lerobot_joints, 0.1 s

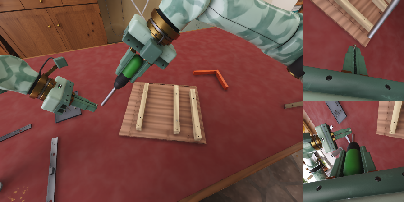R joints 105 30 -71 107 -100 82 58, 491 16 996, -1 64 -77, -8 -77 -64, 30. L joints 86 59 -72 112 -90 73 -50, 501 149 866, 0 -68 -73, -96 -20 19, 2. Torso joints 182. Base. Head -8 50. Camera 216 -10 1209, 64 -9 -77, -13 -99 0
{"right_j1.pos": 105.2, "right_j2.pos": 30.5, "right_j3.pos": -70.6, "right_j4.pos": 107.0, "right_j5.pos": -99.6, "right_j6.pos": 82.1, "right_j7.pos": 58.0, "right_grip.pos": 27, "left_j1.pos": 86.1, "left_j2.pos": 59.0, "left_j3.pos": -72.2, "left_j4.pos": 111.8, "left_j5.pos": -90.3, "left_j6.pos": 72.5, "left_j7.pos": -50.1, "left_grip.pos": 2, "t1.pos": 182.4, "forward.pos": 0.0, "left.pos": 0.0, "turn_left.pos": 0.0, "pan.pos": -7.6, "tilt.pos": 50.1}

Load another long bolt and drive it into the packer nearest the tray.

{"right_j1.pos": 105.3, "right_j2.pos": 30.5, "right_j3.pos": -70.5, "right_j4.pos": 107.0, "right_j5.pos": -99.5, "right_j6.pos": 82.1, "right_j7.pos": 58.0, "right_grip.pos": 18, "left_j1.pos": 84.1, "left_j2.pos": 59.3, "left_j3.pos": -70.9, "left_j4.pos": 113.3, "left_j5.pos": -88.6, "left_j6.pos": 69.9, "left_j7.pos": -61.2, "left_grip.pos": 0, "t1.pos": 182.4, "forward.pos": 0.0, "left.pos": 0.0, "turn_left.pos": 0.0, "pan.pos": -7.5, "tilt.pos": 50.1}
